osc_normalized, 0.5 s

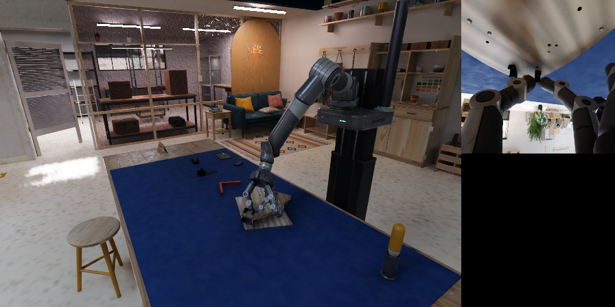R 699 96 95, 52 30 -80, -47 88 3, 6, tips 0 -16 176, 30 105 171, 0 12 177, -30 105 171. Base. Camera 1268 894 690, -46 -82 -33, -87 50 -2

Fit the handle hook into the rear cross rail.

[-0.001, -0.008, -0.040, -0.017, -0.020, -0.014, 1.00, 0.000, 0.000, 0.000, 0.000, 0.000, 0.000, 0.000, 0.000, 0.000, 0.000, 0.000, 0.000, 0.000, 0.000, 0.000]
